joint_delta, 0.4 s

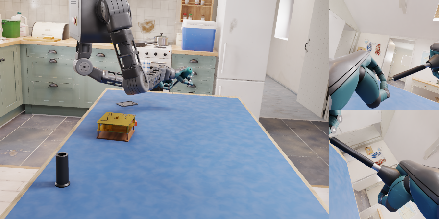R joints 13 12 -52 95 -63 -50 48, 571 -17 185, 76 -29 -58, 64 46 61, 0, tips 14 33 123, 19 39 121, 6 42 77, -10 38 74. L joints -13 -4 0 90 127 -24 -84, 527 128 123, 64 -67 -37, -73 -39 -56, 0, tips 18 -39 106, 19 -50 108, 6 -44 66, -10 -42 59. Torso joints 608. Base. Camera -372 -1681 567, 41 87 -28, 91 -41 6

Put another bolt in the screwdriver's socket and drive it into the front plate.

R501500501502506500495500t516537481i506476483m500501495r500502492 L501500500499500500500500t500497499i500503498m500501499r500500500 B502504490
